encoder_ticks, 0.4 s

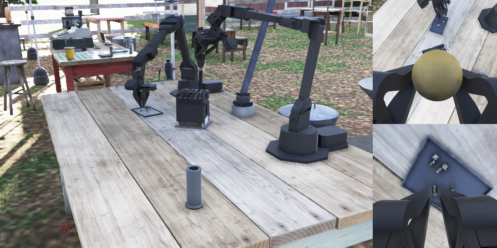R joints 33 20 101 -1 61 166, 403 -247 34, -2 -2 -100, -74 67 0, 10. L joints 64 -8 90 0 64 0, 251 88 299, 24 -48 -84, -89 -45 0, 35. Camera 897 1484 525, -36 -88 -31, -92 39 -2
2426,2272,3196,2042,2742,3936,10,2772,1962,3077,2045,2781,2053,35

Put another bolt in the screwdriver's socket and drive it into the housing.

2426,2272,3196,2042,2742,3936,10,2773,1963,3103,2045,2762,2044,25
